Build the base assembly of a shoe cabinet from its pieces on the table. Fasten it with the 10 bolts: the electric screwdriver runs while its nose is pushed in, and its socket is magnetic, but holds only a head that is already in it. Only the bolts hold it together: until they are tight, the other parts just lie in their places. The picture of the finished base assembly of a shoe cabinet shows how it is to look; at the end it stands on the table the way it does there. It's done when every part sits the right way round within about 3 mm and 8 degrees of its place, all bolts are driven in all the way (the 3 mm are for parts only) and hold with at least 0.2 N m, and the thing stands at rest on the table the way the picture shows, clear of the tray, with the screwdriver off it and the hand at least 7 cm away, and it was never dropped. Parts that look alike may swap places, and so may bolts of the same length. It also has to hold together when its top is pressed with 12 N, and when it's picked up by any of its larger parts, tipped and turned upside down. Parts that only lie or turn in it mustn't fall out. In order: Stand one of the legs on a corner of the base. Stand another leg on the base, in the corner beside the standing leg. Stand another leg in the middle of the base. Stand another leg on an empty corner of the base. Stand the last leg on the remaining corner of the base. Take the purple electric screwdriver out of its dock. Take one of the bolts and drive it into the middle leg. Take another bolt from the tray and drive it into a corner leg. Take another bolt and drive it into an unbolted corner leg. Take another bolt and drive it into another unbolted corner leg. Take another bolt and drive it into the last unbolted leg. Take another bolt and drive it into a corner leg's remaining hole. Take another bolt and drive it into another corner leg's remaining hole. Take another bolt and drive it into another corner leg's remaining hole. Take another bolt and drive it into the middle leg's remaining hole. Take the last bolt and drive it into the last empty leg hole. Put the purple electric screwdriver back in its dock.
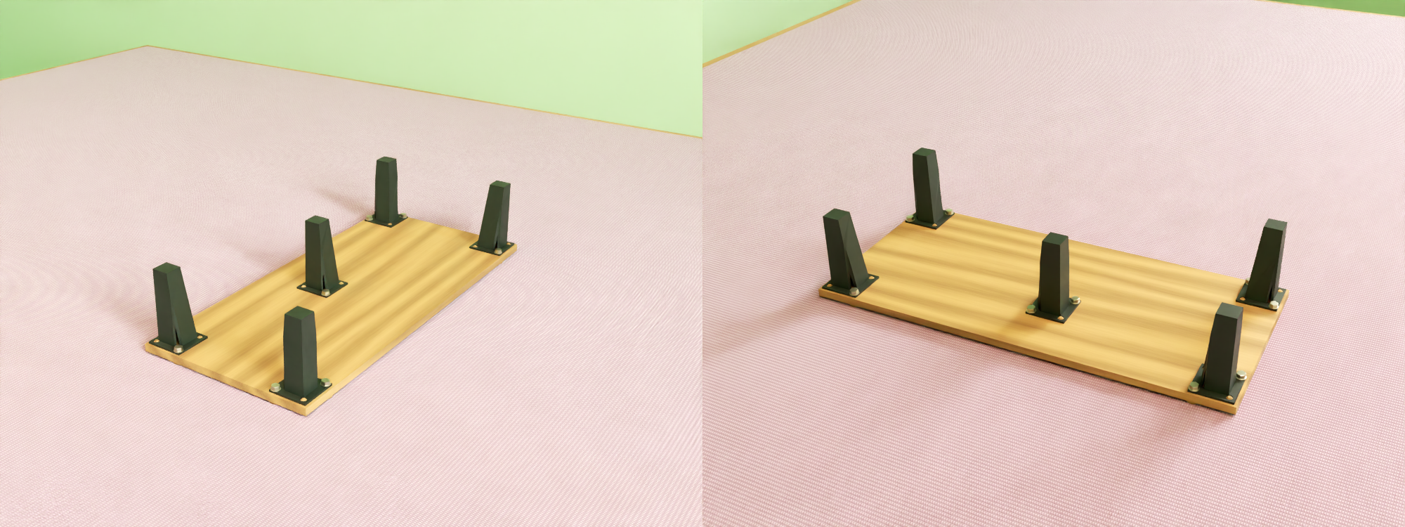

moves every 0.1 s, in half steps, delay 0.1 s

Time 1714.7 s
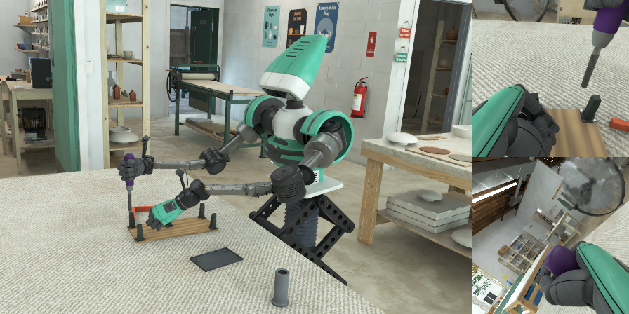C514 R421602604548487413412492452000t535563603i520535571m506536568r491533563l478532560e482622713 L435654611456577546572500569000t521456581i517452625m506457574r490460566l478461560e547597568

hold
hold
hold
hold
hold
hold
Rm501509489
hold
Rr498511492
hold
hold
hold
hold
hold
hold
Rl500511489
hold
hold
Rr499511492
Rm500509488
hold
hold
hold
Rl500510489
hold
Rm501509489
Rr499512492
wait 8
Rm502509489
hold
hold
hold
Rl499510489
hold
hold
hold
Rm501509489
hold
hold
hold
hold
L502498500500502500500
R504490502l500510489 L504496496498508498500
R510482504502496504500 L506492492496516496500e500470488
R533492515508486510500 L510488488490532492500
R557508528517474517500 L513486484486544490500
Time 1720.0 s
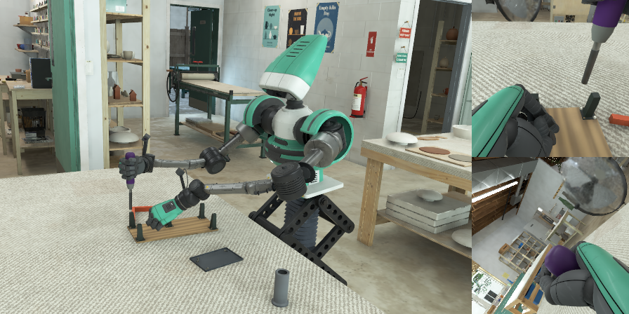C514 R424600605552490415415491449000t535563603i520535571m506536568r491533563l478532560e481621715 L436653610464580548580500560000t521456581i517452625m506457574r490460566l478461560e547592566

R571520536519468521500 L517486479484550489500
R575520536519466523500e491492542 L517484477482552491500
R577522533517464525500 L515482477480552493500
R577522531515462528500 L515484479478550495500
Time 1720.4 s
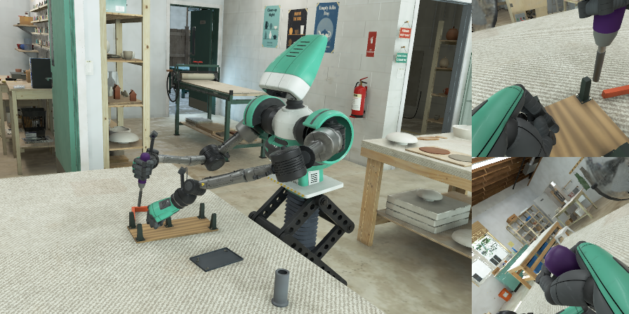C514 R438605612568507427428487432000t535563603i520535571m506536568r491533563l478532560e481621722 L440652606484587547595500532000t521456581i517452625m506457574r490460566l478461560e546580564

R579520531513462528500m500509489e495490524 L515486481478552497500
R581520535511462530500r499512493 L519488481480554497500
R583520539509462532500 L519486483480556499500
R583520543507460532500e499492528 L522486485478556503500
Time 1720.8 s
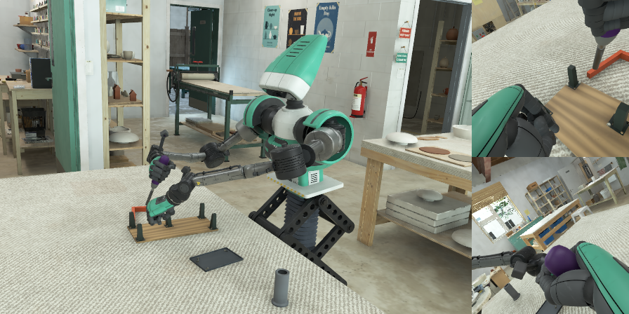C514 R455610619581527448451482415000t535563603i520535571m505536568r491533563l478532560e480619728 L444649601502593535600499495000t521456581i517452625m506456574r490460566l478461560e545579564

R583520543503460532500 L521486483478556505500
R583520541501462532500 L521486481478554507500
R583522539499462532500r499511492 L521488481480554509500e500498500
R585522537497462532500 L521488481480554511500
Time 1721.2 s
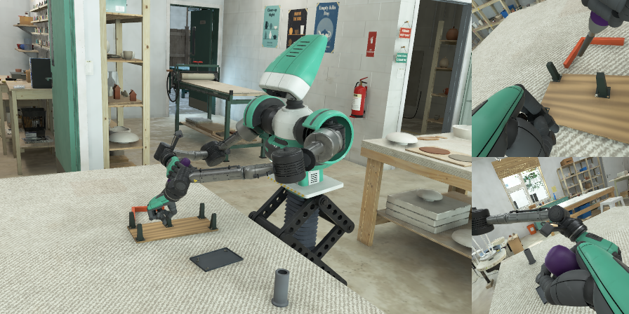C514 R472616629584546470480476405000t535563603i520535571m505536568r491533563l478532560e481619734 L448647597509598518590499457000t521456581i517452625m506457574r490460566l478461560e546581564

R587524537495460532500m501509488e505498518 L523486481480554513500
R589524537491460532500 L523486481482552513500
R589524539489462530500 L519488483488542512500
R591520541487462528500 L516494487492530508500
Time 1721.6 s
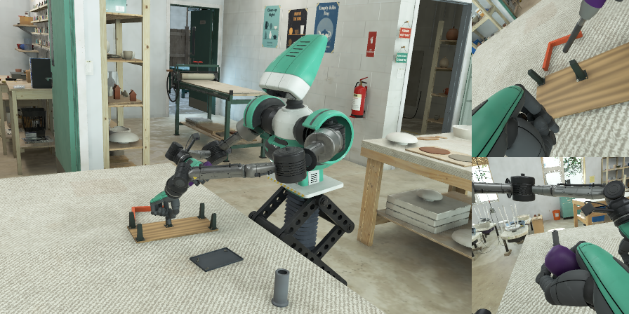C514 R490622637577563490512470405000t535563603i520535571m505536568r491533563l478532560e482619738 L452644593504600503568499427000t521456581i517452625m506457574r490460566l478461560e547581563

R589520543485462527500 L510496492494518504500
R587520543483462527500
R571536534485468521500l501511489
R549554520488476514500
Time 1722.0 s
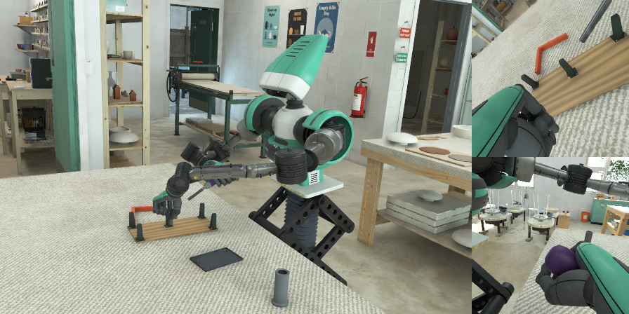C514 R510628647564577501544465417000t535563603i520535571m505536568r491533563l478532560e487621743 L454643591501600499560499420000t521456581i517452625m506456574r490460566l478461560e547581563

R526556509492486508500r498511492
R510542504
R502520500498498502500m502509489
R500506500l499510489
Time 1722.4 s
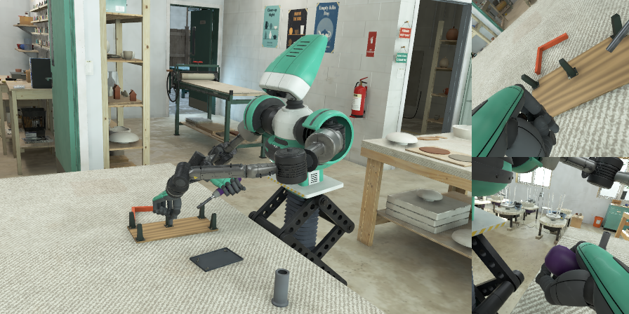C514 R513638648561579503550464421000t535563603i520535571m505536568r490533563l479532560e490624743 L454643591502600499560499420000t521456581i517452625m506457574r490460566l478461560e547581563

hold
hold
R502498500498500502500
hold
R500498500
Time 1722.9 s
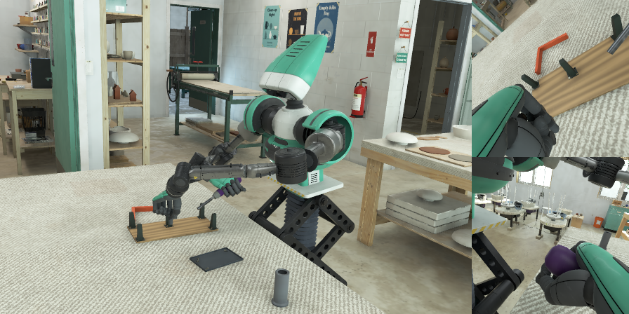C514 R513638648561579502551464422000t535563603i520535571m506536568r490533563l478532560e490624743 L454643591501600499560499420000t521456581i517452625m506457574r490460566l478461560e547581563

hold
Rm501509489r499511492
hold
B500502500
B498508500
B495518500
B493529500
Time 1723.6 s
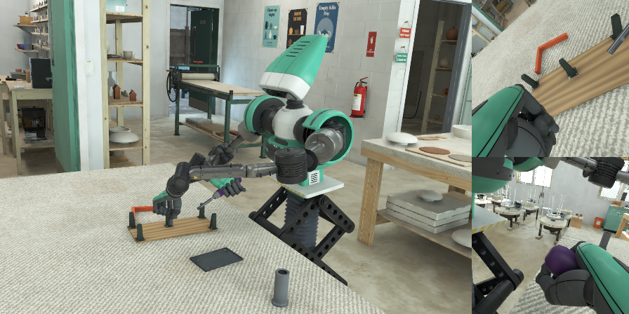C514 R513638647561579502550463422000t535563603i520535571m506536568r491533563l478532560e491624742 L454643590502600499560498420000t521456581i517452625m506457574r490460566l478461560e548581562

B491538500
B490545501
B488550501
B488552500
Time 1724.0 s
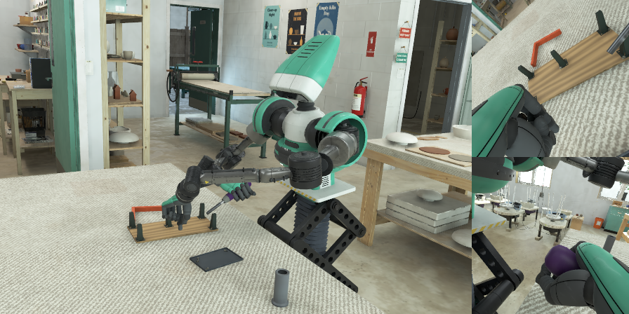C514 R524638636561579502551463422000t535563603i520535571m506536568r491533563l478532560e501624731 L465643579502600499560498420000t521456581i517452625m506457574r490460566l478461560e558581551

B487553500
B488551500
B489547500
B491541500
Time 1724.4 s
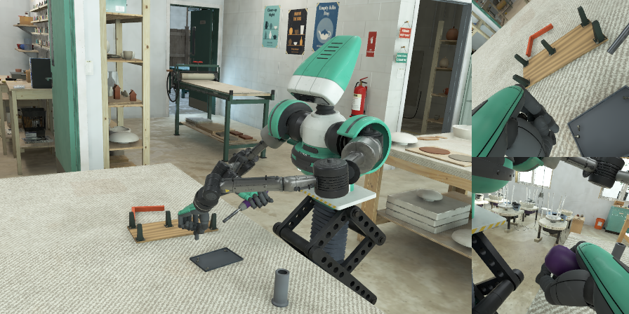C514 R539638619561579503551464422000t535563603i520535571m506536568r491533563l478532560e516624715 L480643562501600499560499420000t521456581i517452625m506456574r490460566l478461560e574581534

R496498502498500502500 L498500504500500500500 B492533501
Re494494502 B494523500
Rm500509488 B497512500
hold
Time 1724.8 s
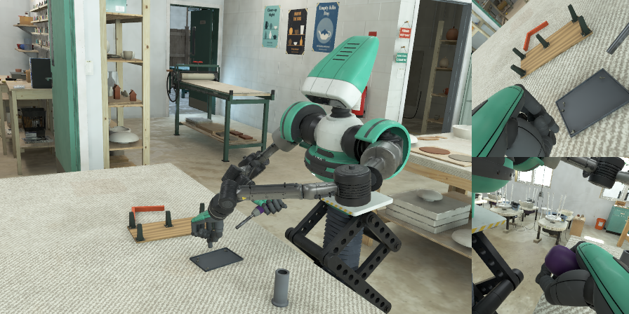C514 R549638608560580503551464422000t535563603i520535571m506536568r491533563l478532560e525623704 L490643551501600500560499420000t521456581i517452625m506457574r490460566l478461560e584581523

hold
hold
hold
hold
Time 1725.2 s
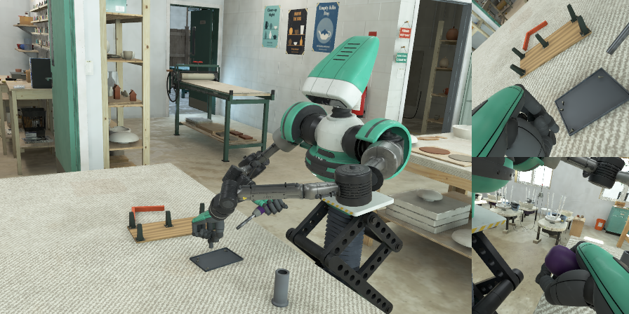C514 R549638608561580502551463422000t535563603i520535571m505536568r491533563l478532560e525623703 L490643551501600499560499420000t521456581i517452625m506456574r490460566l478461560e584581523

Rm501509489
R500498502i502510484r499512492
hold
hold
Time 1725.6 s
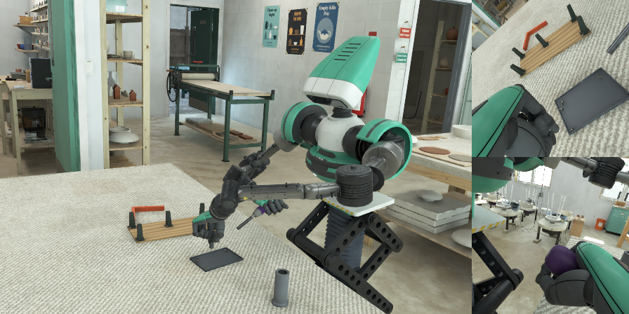C514 R550638608561580502551464422000t535563603i520535571m505536568r491533563l478532560e525623703 L490643551501600500560499420000t521456581i517452625m506457574r490460566l478461560e584581523

hold
hold
hold
hold
hold
Rm502509489
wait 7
R500500500
R500508500m501509489
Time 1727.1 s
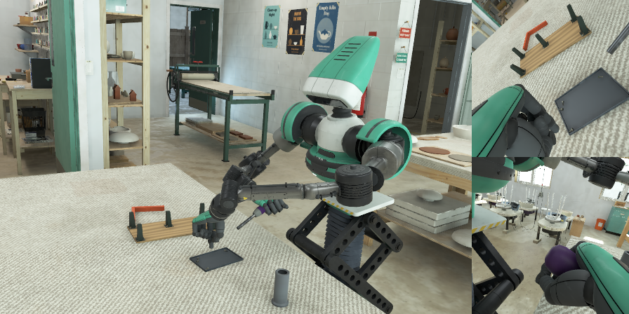C514 R550638608561580502551464422000t535563603i520535571m506536568r491533563l478532560e525623703 L490643551501600500560499420000t521456581i517452625m506457574r490460566l478461560e584581523

R502518500
R498538502
R496556502
R496568504
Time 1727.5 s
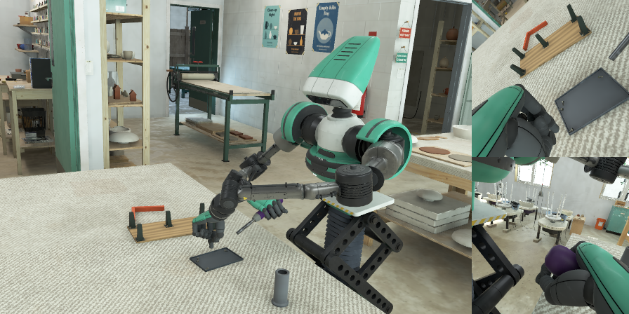C514 R549644608561580502551464422000t535563603i520535571m506536568r491533563l478532560e527624704 L490643551501600500560499420000t521456581i517452625m506457574r490460566l478461560e584581523

R496564504
R498550504498502504500
R498530500
R500514500
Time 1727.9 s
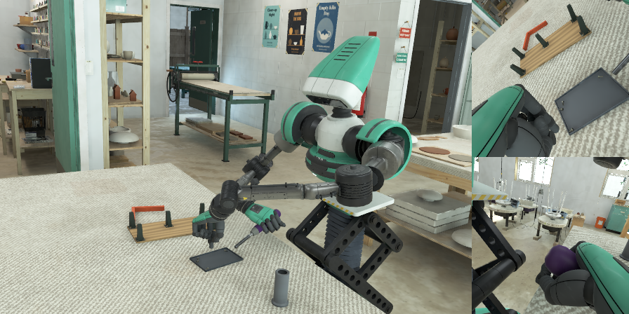C514 R549656608560580502551463422000t535563603i520535571m506536568r491533563l478532560e530626704 L490643551501600500560499420000t521456581i517452625m506457574r490460566l478461560e584581523

R500502500500500502500
hold
hold
hold
Rm500509488
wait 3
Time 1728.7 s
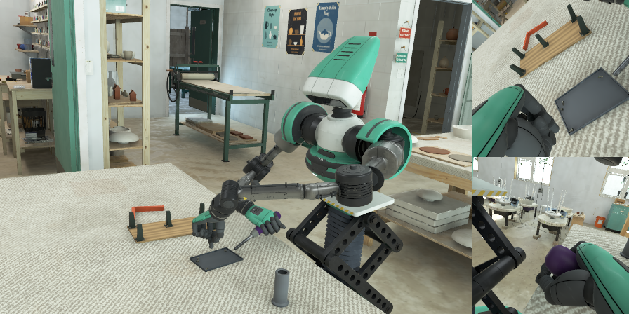C514 R549657608560580502551464422000t535563603i520535571m506536568r491533563l478532560e530627704 L490643551501600500560499420000t521456581i517452625m506457574r490460566l478461560e584581523

hold
hold
Rm501509489
hold
hold
hold
hold
hold
Rr498511492
hold
hold
hold
Rm502509489
hold
hold
hold
Rr499511492
hold
hold
hold
hold
hold
hold
Rm501509488
hold
Ri501510484
hold
hold
hold
Rr499512492
Ri502510484
hold
hold
hold
hold
hold
Rm501509489
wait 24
Rm500509489
hold
hold
hold
hold
Rm501509489
hold
hold
hold
hold
hold
hold
hold
hold
hold
Rm502509489
hold
hold
hold
hold
hold
hold
hold
hold
hold
hold
Rm501509488
Rr498511492
Ri502510484
hold
hold
hold
hold
hold
hold
hold
hold
Rr499512492
Rm501509489
hold
hold
hold
hold
hold
R498498498
R494492490502500500500
R485486478504498496500
R471478459506498492500
R458472445508498490500
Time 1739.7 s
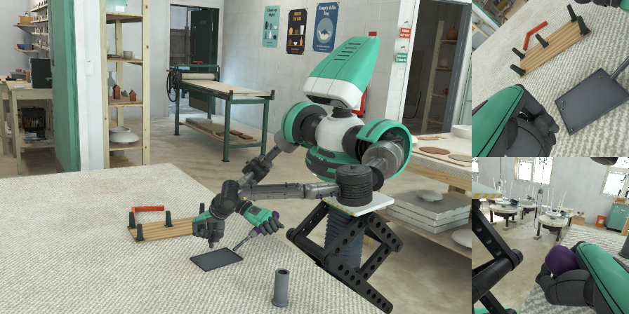C514 R547656606562578504550464421000t535563603i520535571m506536568r491533563l478532560e529627701 L490643551501600499560499420000t521456581i517452625m506457574r490460566l478461560e584581523

R452466438510498488500
R448464436512498486500
R446464434512498486500
R446468434512498488500
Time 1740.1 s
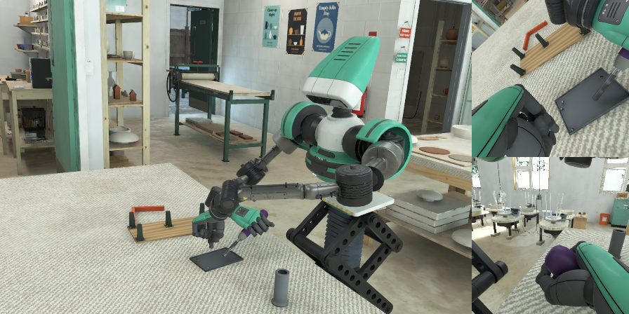C514 R535648591571569511547465419000t535563603i520535571m505536568r491533563l478532560e522625679 L490643551501600499560499420000t521456581i517452625m506457574r490460566l478461560e584581523

R450476440510498490500
R460484449506498492500
R475500467
R487512484500500500500
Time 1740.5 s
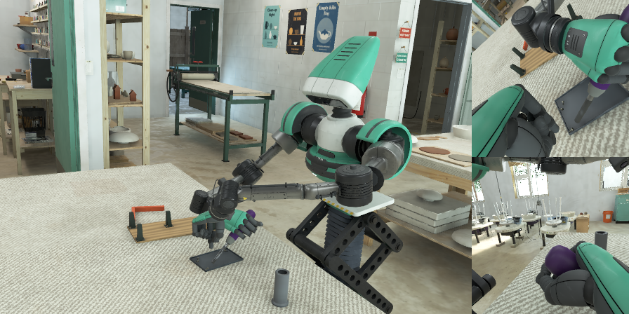C514 R527645581576563516546466418000t535563603i520535571m505536568r491533563l478532560e519621665 L490643551501600499560499420000t521456581i517452625m506457574r490460566l478461560e584581523

R494514494
R496510496
hold
hold
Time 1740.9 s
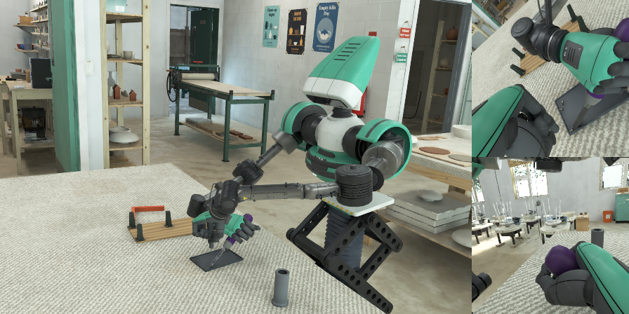C514 R526647580576563516546466418000t535563603i520535571m505536568r491533563l478532560e519619660 L490643551501600499560499420000t521456581i517452625m506457574r490460566l478461560e584581523

R500500500500500502500
hold
hold
hold
hold
Rr499511492
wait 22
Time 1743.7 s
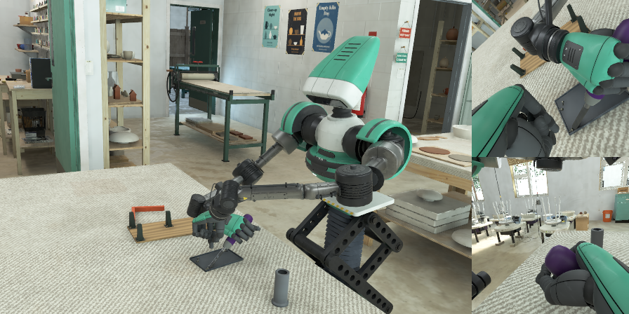C514 R526648580576563516546466418000t535563603i520535571m505536568r491533563l478532560e519619660 L490643551501600500560499420000t521456581i517452625m506457574r490460566l478461560e584581523

hold
hold
hold
Rm500509489
hold
hold
hold
hold
hold
Rm501509489
hold
hold
Ri501510484r499512493
hold
hold
hold
Ri502510484
Rm502509488r499511492
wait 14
Rm501509489
Rr498511492
hold
hold
hold
hold
hold
hold
hold
Rr499511492
hold
hold
hold
hold
hold
hold
hold
hold
hold
hold
hold
hold
hold
